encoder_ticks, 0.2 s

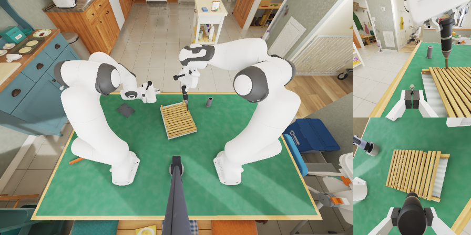R joints 10 19 16 105 21 78 -97, 528 -58 1010, -50 24 -83, 81 46 -35, 36. L joints 9 26 -5 130 106 77 24, 587 151 917, 26 -96 -14, -96 -26 0, 2. Head 0 60. Camera -93 0 1656, 50 0 -87, 0 -100 0
2160,2270,2232,3248,2284,2941,945,36,2150,2344,1989,3530,3250,2923,2320,2,2047,2731

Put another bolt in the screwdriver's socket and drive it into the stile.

2160,2265,2233,3243,2285,2950,949,26,2150,2343,1990,3530,3250,2923,2320,0,2047,2732
